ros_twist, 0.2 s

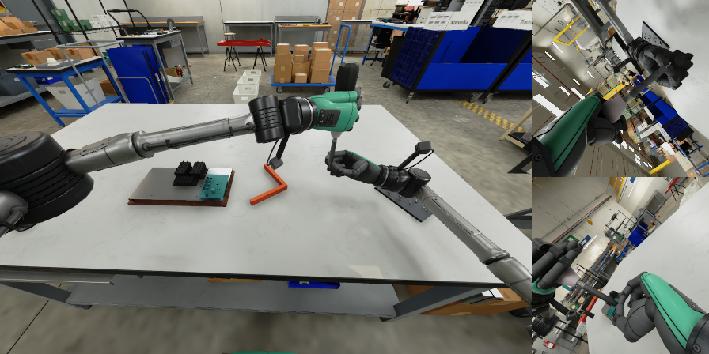R 567 -150 126, -34 94 7, 94 34 0, 0, tips 18 40 106, 20 52 108, 6 44 69, -10 41 62, -21 39 56. L 620 -161 261, 92 -38 -6, 39 92 7, 0, tips 16 -62 116, 22 -47 118, 5 -32 116, -10 -38 75, -22 -36 73. Base. Head 2 29. Camera 201 2 430, 72 2 -69, 3 -100 -1

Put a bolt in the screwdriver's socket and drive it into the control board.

right_twist: {linear: {x: 0.000, y: 0.000, z: 0.000}, angular: {x: 0.00, y: 0.00, z: 0.00}}
right_gripper: {position: 0.000}
right_thumb: {thumb_x: 0.000, thumb_y: 0.000, thumb_z: 0.000}
right_index: {index_x: 0.000, index_y: 0.000, index_z: 0.000}
right_middle: {middle_x: 0.000, middle_y: 0.000, middle_z: 0.000}
right_ring: {ring_x: 0.000, ring_y: 0.000, ring_z: 0.000}
right_little: {little_x: 0.000, little_y: 0.000, little_z: 0.000}
left_twist: {linear: {x: 0.000, y: -0.002, z: 0.000}, angular: {x: 0.00, y: 0.00, z: 0.00}}
left_gripper: {position: 0.001}
left_thumb: {thumb_x: 0.000, thumb_y: 0.000, thumb_z: 0.000}
left_index: {index_x: 0.000, index_y: 0.000, index_z: 0.000}
left_middle: {middle_x: 0.000, middle_y: 0.000, middle_z: 0.000}
left_ring: {ring_x: 0.000, ring_y: 0.000, ring_z: 0.000}
left_little: {little_x: 0.000, little_y: 0.000, little_z: 0.000}
cmd_vel: {linear: {x: 0.000, y: 0.000}, angular: {z: 0.00}}
head: {pan: 0.00, tilt: 0.00}
